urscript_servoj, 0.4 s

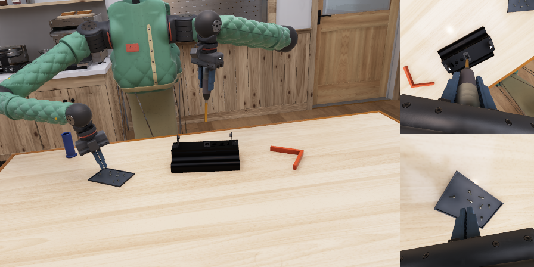R joints 61 47 -73 106 74 -77 -140, 752 -166 53, 6 23 -97, -28 94 21, 2. L joints 82 49 -70 104 -85 103 5, 758 245 319, -9 -8 -99, -76 -64 12, 31. Torso joints 661. Base. Camera 1909 112 635, -92 8 -39, 12 99 -8
servoj([1.0661, 0.8128, -1.2733, 1.8501, 1.2960, -1.3522, -2.4482]) # right
rq_move(251) # right
servoj([1.4288, 0.8602, -1.2236, 1.8170, -1.4871, 1.8061, 0.0874]) # left
rq_move(183) # left
set_torso([0.661])
set_base([0.000, 0.000, 0.0000])

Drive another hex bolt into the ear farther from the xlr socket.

servoj([1.0650, 0.8441, -1.3083, 1.9491, 1.0969, -1.2306, -2.6914]) # right
rq_move(255) # right
servoj([1.4206, 0.7208, -1.2152, 1.7204, -1.4226, 1.8017, 0.1467]) # left
rq_move(207) # left
set_base([0.000, 0.000, -0.0004])
